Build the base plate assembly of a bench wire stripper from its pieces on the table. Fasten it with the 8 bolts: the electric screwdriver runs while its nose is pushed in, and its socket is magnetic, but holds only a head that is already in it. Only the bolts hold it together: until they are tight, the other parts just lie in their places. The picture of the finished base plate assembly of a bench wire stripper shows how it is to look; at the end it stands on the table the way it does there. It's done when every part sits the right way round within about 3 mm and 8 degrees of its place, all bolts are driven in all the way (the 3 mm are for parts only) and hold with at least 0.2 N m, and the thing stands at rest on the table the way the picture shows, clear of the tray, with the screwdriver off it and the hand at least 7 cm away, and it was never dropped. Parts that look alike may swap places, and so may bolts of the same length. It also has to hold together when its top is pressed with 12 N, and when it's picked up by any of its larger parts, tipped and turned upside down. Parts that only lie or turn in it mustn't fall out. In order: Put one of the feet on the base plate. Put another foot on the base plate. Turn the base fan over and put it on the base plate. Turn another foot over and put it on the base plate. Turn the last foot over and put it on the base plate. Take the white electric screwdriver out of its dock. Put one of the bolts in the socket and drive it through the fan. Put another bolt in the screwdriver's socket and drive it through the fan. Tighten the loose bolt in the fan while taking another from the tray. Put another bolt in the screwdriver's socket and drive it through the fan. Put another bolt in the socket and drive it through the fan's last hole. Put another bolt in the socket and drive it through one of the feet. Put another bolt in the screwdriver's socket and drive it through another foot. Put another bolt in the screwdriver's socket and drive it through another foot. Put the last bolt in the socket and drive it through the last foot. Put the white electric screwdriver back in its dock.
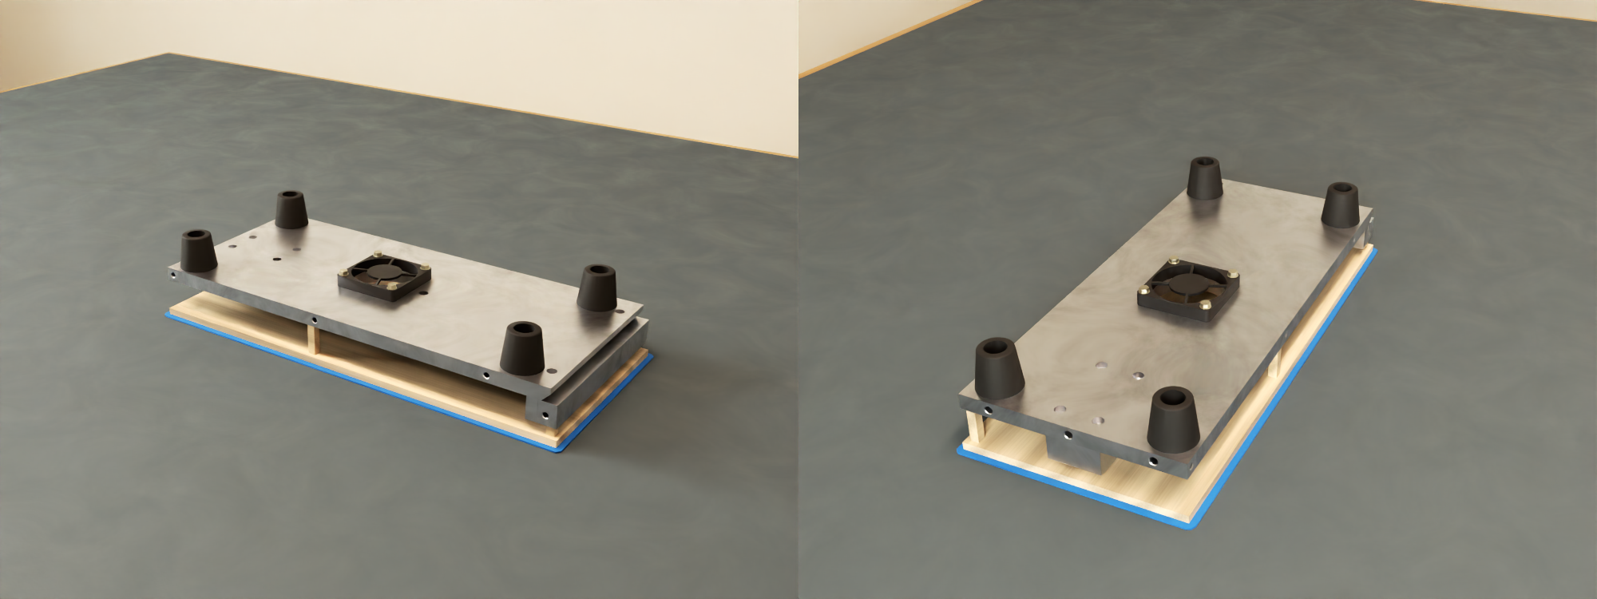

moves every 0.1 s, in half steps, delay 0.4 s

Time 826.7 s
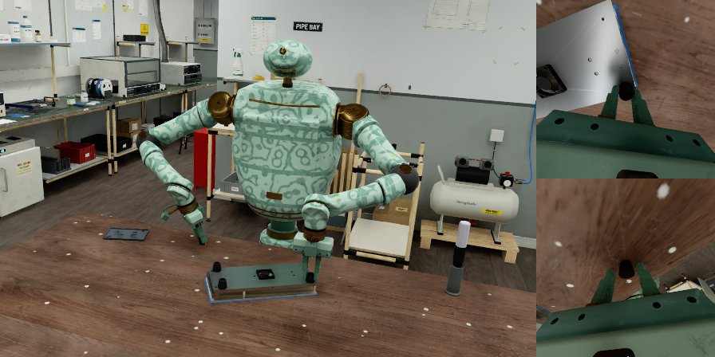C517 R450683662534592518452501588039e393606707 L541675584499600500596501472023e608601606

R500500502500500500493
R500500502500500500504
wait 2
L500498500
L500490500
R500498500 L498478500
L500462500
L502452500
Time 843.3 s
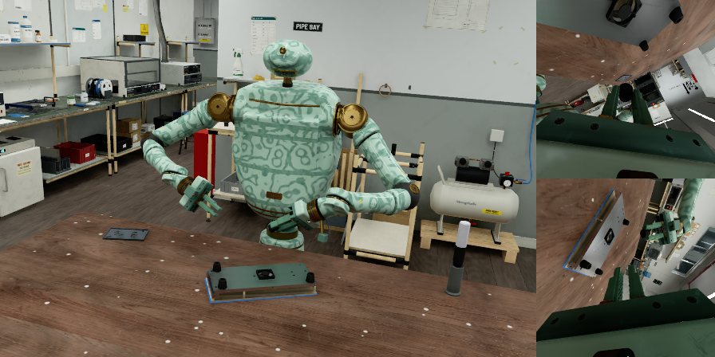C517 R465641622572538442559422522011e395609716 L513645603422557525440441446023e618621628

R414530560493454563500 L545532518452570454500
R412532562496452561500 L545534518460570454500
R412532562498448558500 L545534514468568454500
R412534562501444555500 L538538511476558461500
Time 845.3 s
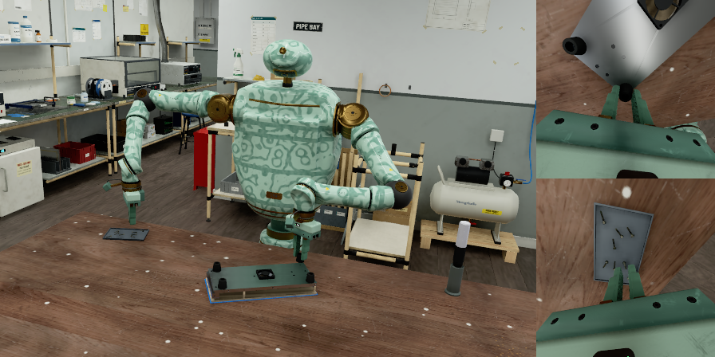C517 R383678679502600500460501592011e387569728 L535671609500600499431500572023e607616616

hold
hold
hold
hold
hold
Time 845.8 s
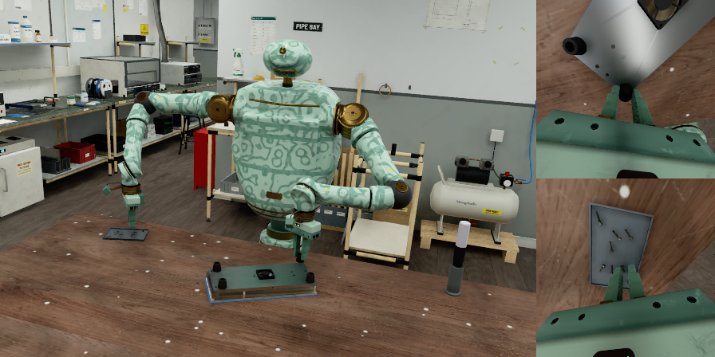C517 R383681679501600500460500592011e387572728 L535671609500600499431500572023e607616616

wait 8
L500500502
L502504501
L502508501500500498500
L502514500
L500514500498500499500
L500512502
L502508500
L500506500
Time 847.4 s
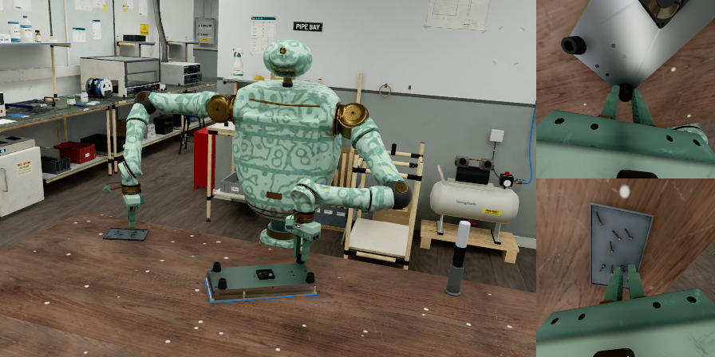C517 R383681679501600500460500592011e387572728 L535672610500600499431501572023e607617616

L500502502500500500515e499508506
L500502502
hold
hold
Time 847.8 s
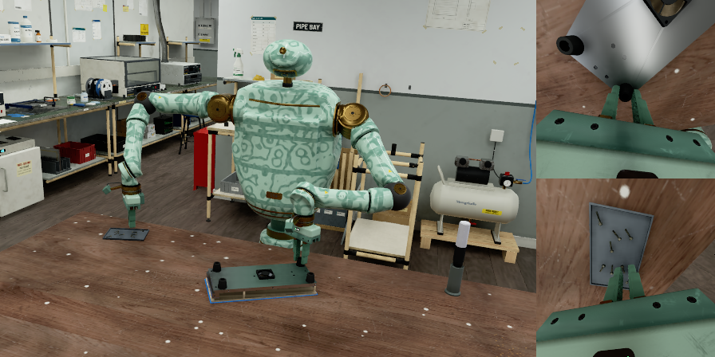C517 R383681679501600500460500592011e387572728 L535675609501600498431502572023e607618617

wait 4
L500494500
L500486502
L500474502
L500460502
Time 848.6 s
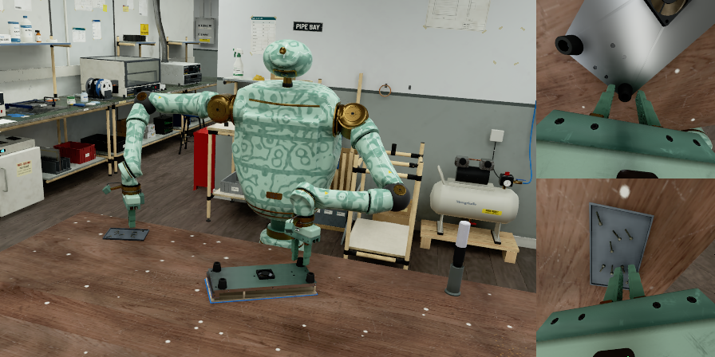C517 R383681679501600500460500592011e387572728 L535675610501600498431502572038e607619618

L500454502
L502460501
L502474501
hold
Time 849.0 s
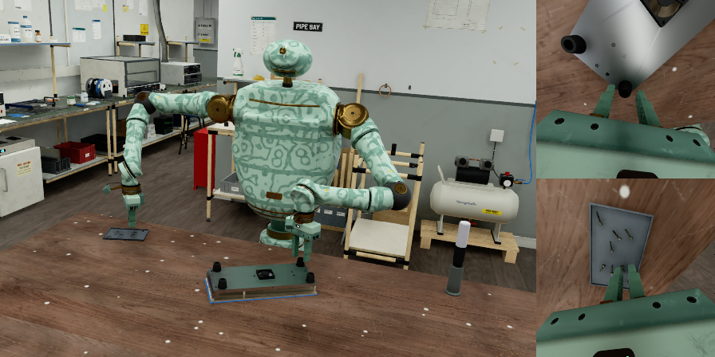C517 R383681679501600500460500592011e387572728 L535671610501600498431502572038e607618617

hold
hold
L500498500
hold
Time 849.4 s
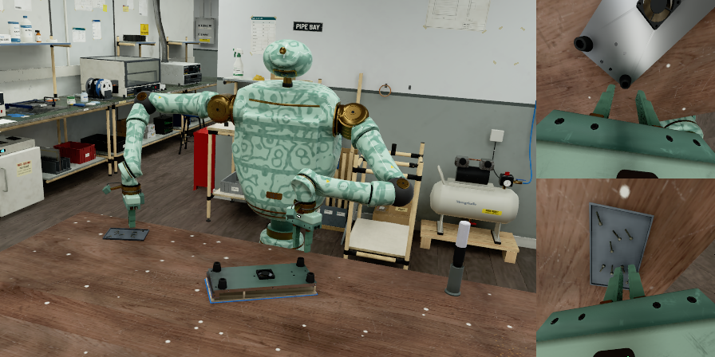C517 R383681679501600500460500592011e387572728 L535664610501600498431502572038e607613613

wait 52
L504496499500496500503
L512486497501490498500
L525472494503480495506
L541458490505468495500
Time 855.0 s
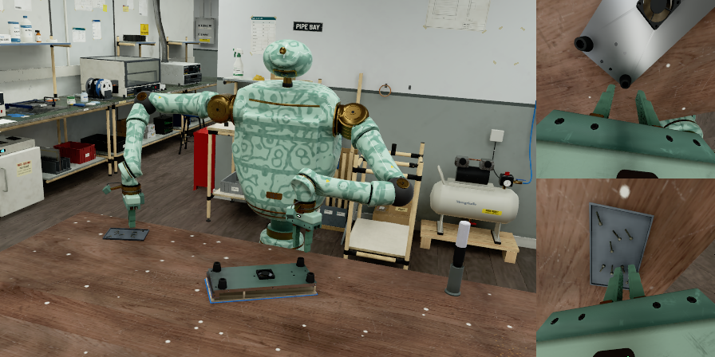C517 R383681679501600500460500592011e387572728 L535664610501600498431502572038e607613613

L556446486504456493505
L569436481505446488500
L577432479505440488500
L578432483505436488500
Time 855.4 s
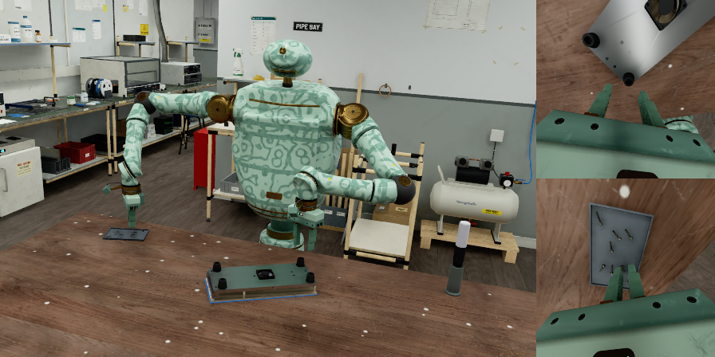C517 R383681679501600500460500592011e387572728 L538661609503600499425502566047e609610612

L577434485505434488500
L577438485503432487500
L579440485503430487500
L581442485503428487500
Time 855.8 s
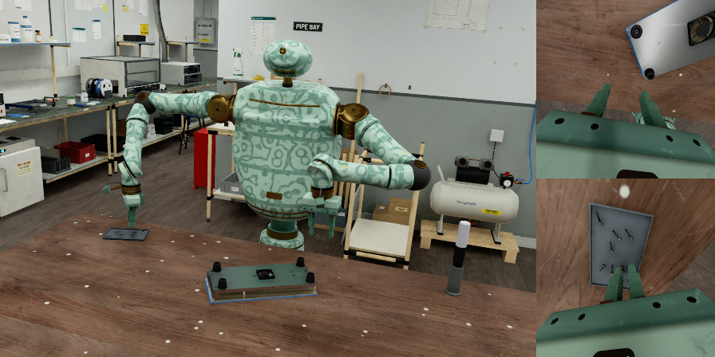C517 R383681679501600500460500592011e387572728 L552648605508600505406506534052e619597611

L585444486501426485500
L589442485499424486500
L591444486499422486500
L590454488497420486500
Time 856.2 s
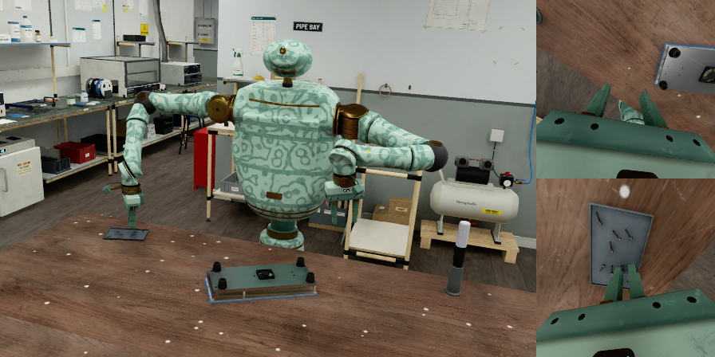C517 R383681679501600500460500592011e387572728 L568635602512599512402514486052e631582616

L591462492495418487500
L595466493495418487500
L597470493493418487500
L596476489493416487500
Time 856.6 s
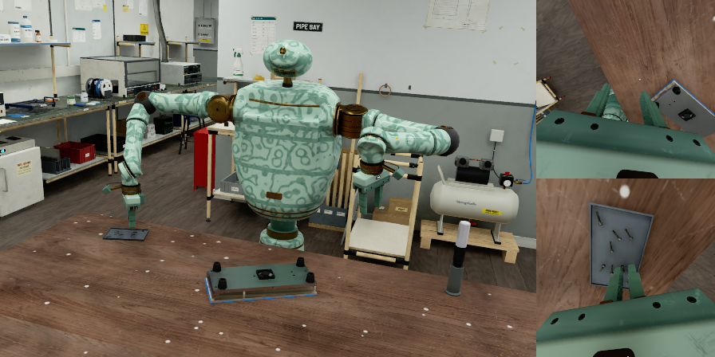C517 R383681679501600500460500592011e387572728 L586623599512598518426521436052e642573627

L594480488491416490500
L594484489489418490500
L595492493489418490500
L593498494487418491500
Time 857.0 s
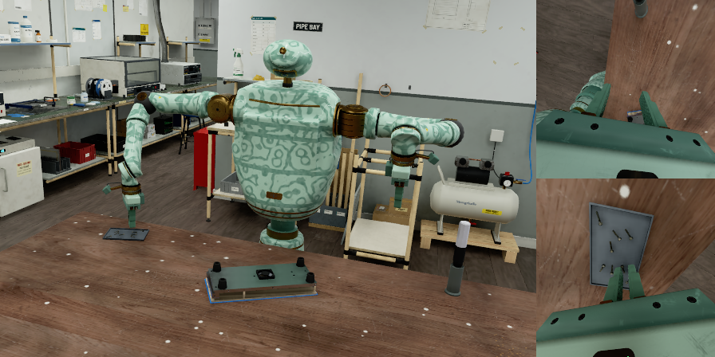C517 R383681679501600500460500592011e387572728 L606615597508598520478522405052e649569640

L589504495486418493500
L584508498486418493500e509502547
L580512499485422496500
L573520497485430496500
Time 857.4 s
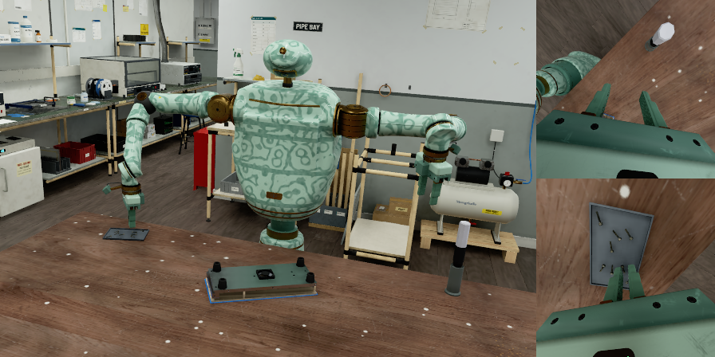C517 R383681679501600500460500592011e387572728 L626612595503598517539515409052e653568652

L561528498487444497500
L540532496491462498500
L522530497496478499500
L510524500498492499500
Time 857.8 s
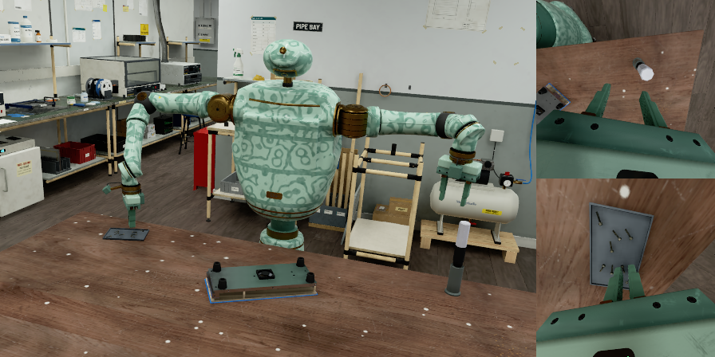C517 R383680679501600500460500592011e387572728 L644614594499600508584505446052e655567661

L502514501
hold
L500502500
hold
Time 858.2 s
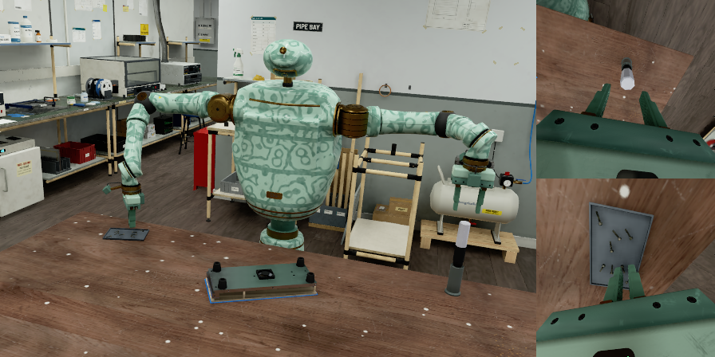C517 R383681679501600500460500592011e387572728 L654620594499600501597501475052e656567665

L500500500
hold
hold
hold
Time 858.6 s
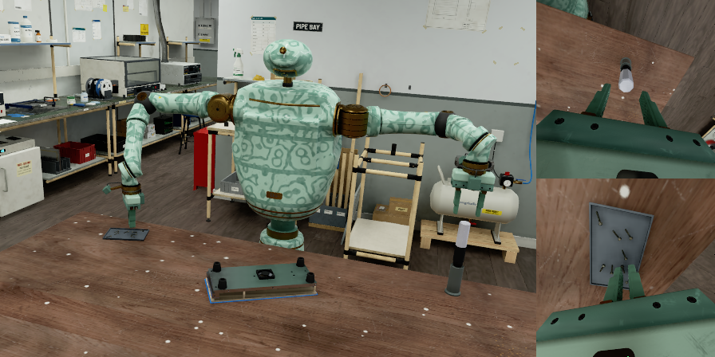C517 R383681679501600500460500592011e387572728 L654622594500600501597500475052e656567666

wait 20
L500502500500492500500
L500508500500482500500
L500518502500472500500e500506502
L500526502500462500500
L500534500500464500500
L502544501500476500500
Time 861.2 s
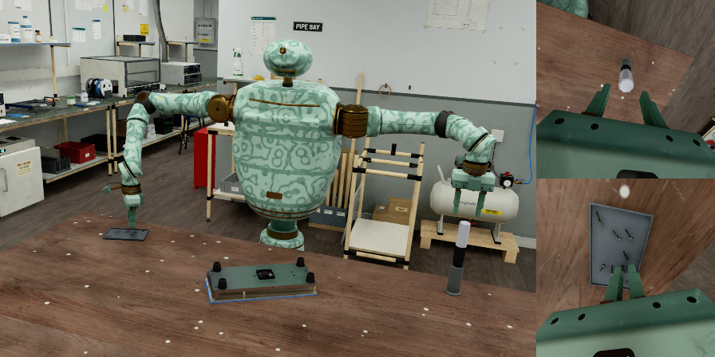C517 R383681679501600500460500592011e387572728 L654623594500600501597500477052e656567666

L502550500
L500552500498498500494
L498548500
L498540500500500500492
